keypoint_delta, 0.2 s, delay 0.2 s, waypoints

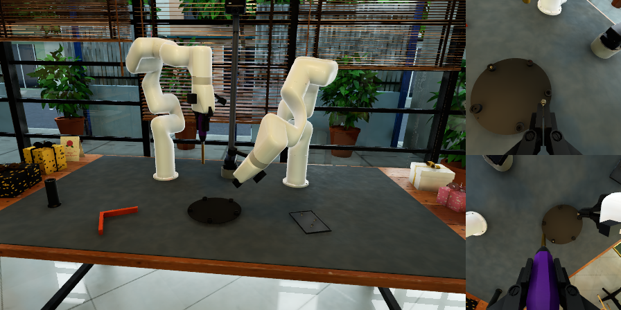R -114 198 1071, 0 100 1, 62 1 -79, 29. L 29 403 997, -43 75 50, 62 -16 77, 2. Camera 528, 0 29 96, 100 -2 0

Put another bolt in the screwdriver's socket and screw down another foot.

R499500499518500479482500524 L438513519463457518465451526
